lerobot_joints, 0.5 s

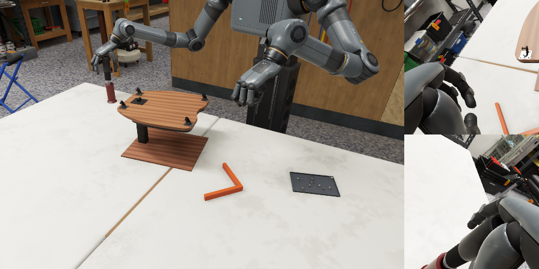R joints 1 27 26 96 28 -67 -3, 509 -566 925, 7 0 -100, 95 -30 7, 70, tips 17 3 123, 28 90 124, 6 90 125, -13 40 67. L joints 14 49 -12 122 43 -79 21, 559 262 1041, 0 0 -100, -96 27 0, 0, tips 17 -35 107, 25 -58 109, 6 -44 75, -13 -40 67. Torso joints 741. Base. Camera 1197 638 1406, -64 -55 -54, -66 75 2
{"right_j1.pos": 1.4, "right_j2.pos": 27.0, "right_j3.pos": 25.9, "right_j4.pos": 96.1, "right_j5.pos": 28.0, "right_j6.pos": -67.2, "right_j7.pos": -2.6, "right_grip.pos": 73, "right_thumb_x.pos": 16.8, "right_thumb_y.pos": 3.3, "right_thumb_z.pos": 123.5, "right_index_x.pos": 27.5, "right_index_y.pos": 89.8, "right_index_z.pos": 124.5, "right_middle_x.pos": 5.6, "right_middle_y.pos": 89.7, "right_middle_z.pos": 124.7, "right_ring_x.pos": -13.1, "right_ring_y.pos": 40.1, "right_ring_z.pos": 66.6, "left_j1.pos": 13.6, "left_j2.pos": 48.5, "left_j3.pos": -11.7, "left_j4.pos": 121.8, "left_j5.pos": 42.5, "left_j6.pos": -78.6, "left_j7.pos": 21.0, "left_grip.pos": 0, "left_thumb_x.pos": 17.1, "left_thumb_y.pos": -35.0, "left_thumb_z.pos": 107.3, "left_index_x.pos": 24.9, "left_index_y.pos": -57.8, "left_index_z.pos": 108.6, "left_middle_x.pos": 5.6, "left_middle_y.pos": -44.0, "left_middle_z.pos": 74.6, "left_ring_x.pos": -13.1, "left_ring_y.pos": -40.4, "left_ring_z.pos": 66.7, "t1.pos": 741.0, "forward.pos": 0.0, "left.pos": 0.0, "turn_left.pos": 0.0}

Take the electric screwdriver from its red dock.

{"right_j1.pos": 1.5, "right_j2.pos": 26.8, "right_j3.pos": 25.6, "right_j4.pos": 94.9, "right_j5.pos": 27.9, "right_j6.pos": -66.1, "right_j7.pos": -2.9, "right_grip.pos": 70, "right_thumb_x.pos": 16.8, "right_thumb_y.pos": 5.4, "right_thumb_z.pos": 123.5, "right_index_x.pos": 27.5, "right_index_y.pos": 86.9, "right_index_z.pos": 124.5, "right_middle_x.pos": 5.6, "right_middle_y.pos": 87.7, "right_middle_z.pos": 124.7, "right_ring_x.pos": -13.1, "right_ring_y.pos": 40.1, "right_ring_z.pos": 66.4, "left_j1.pos": 13.7, "left_j2.pos": 48.5, "left_j3.pos": -11.8, "left_j4.pos": 121.7, "left_j5.pos": 42.5, "left_j6.pos": -78.7, "left_j7.pos": 21.0, "left_grip.pos": 0, "left_thumb_x.pos": 17.1, "left_thumb_y.pos": -35.4, "left_thumb_z.pos": 107.3, "left_index_x.pos": 24.7, "left_index_y.pos": -57.2, "left_index_z.pos": 108.6, "left_middle_x.pos": 5.6, "left_middle_y.pos": -44.1, "left_middle_z.pos": 74.5, "left_ring_x.pos": -13.2, "left_ring_y.pos": -40.5, "left_ring_z.pos": 66.5, "t1.pos": 740.9, "forward.pos": -0.1, "left.pos": 0.0, "turn_left.pos": 0.0}
